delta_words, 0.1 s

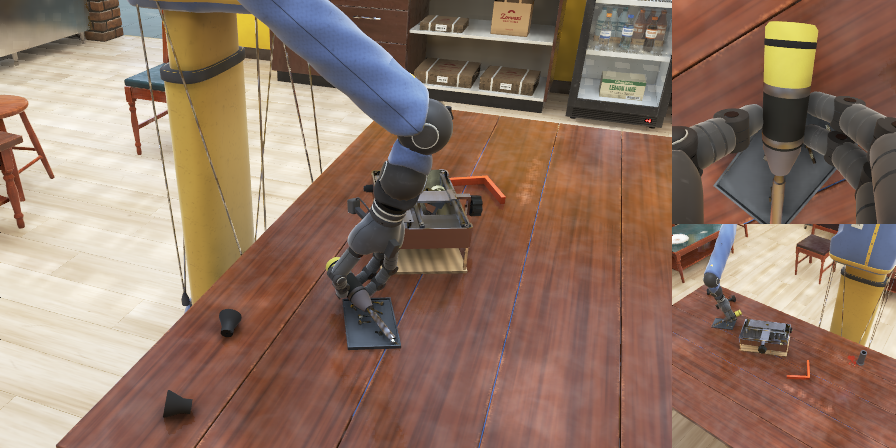R 39 701 1024, -28 94 17, 79 13 60, 31, tips 0 -27 176, 15 27 178, -15 26 178. Base. Camera 757, 0 48 87, 100 -1 0

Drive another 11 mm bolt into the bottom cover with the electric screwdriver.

R right 2 up 1 tipnear 4 ccw 2 tipleft 5 close 15t500522491i500483494m500484495 B500500500
